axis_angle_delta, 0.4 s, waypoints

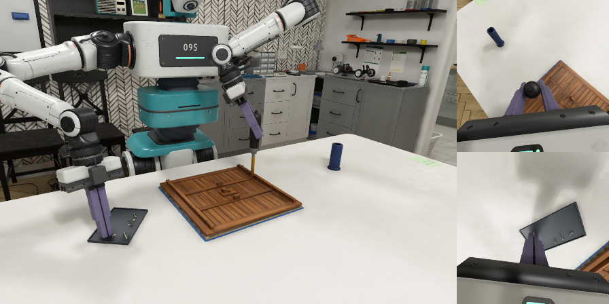R 433 -350 18, 23 7 -97, -30 95 0, 2. L 354 137 177, 28 40 -87, 82 -57 0, 34. Base. Camera 1107 -431 457, -80 49 -35, 51 86 3

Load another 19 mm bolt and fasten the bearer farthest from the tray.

right position: 0.0 0.2 0.7; rotation: 0.90 -0.01 -0.44 0.5; gripper: 0.0
left position: 0.0 0.0 -0.3; rotation: -0.01 -0.88 -0.48 0.2; gripper: 0.0
